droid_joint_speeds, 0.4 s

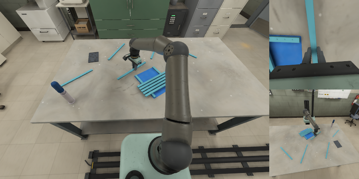R joints 9 58 40 71 -38 64 -96, 671 136 40, 0 0 -100, 77 64 0, 16. Torso joints 430. Base. Camera 5 149 670, 57 -1 -82, -2 -100 0

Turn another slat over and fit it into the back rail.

[0.41, -0.27, 0.06, 0.45, 0.03, -0.14, -0.12, 1.00, 0.000, 0.000, 0.000, 0.000]
